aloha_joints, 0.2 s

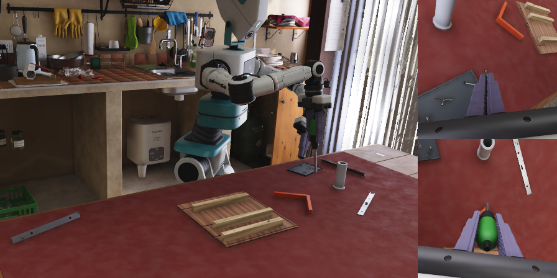R joints 89 56 -76 105 -95 99 -2, 483 -291 232, 15 -4 -99, 75 -65 14, 30. L joints 70 35 -94 101 -82 37 12, 421 -52 81, 0 -73 -68, -65 -52 55, 2. Torso joints 353. Base. Camera 589 -1949 702, -29 91 -29, 95 31 5
[1.217, 0.612, -1.634, 1.765, -1.439, 0.641, 0.217, 0.02, 1.557, 0.984, -1.328, 1.832, -1.654, 1.728, -0.038, 0.23, 0.353, 0.000, 0.000, 0.000]

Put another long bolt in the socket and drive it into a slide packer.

[1.123, 0.637, -1.566, 1.749, -1.357, 0.591, -0.046, 0.03, 1.579, 0.906, -1.320, 1.815, -1.611, 1.755, -0.049, 0.00, 0.354, 0.000, 0.000, 0.000]
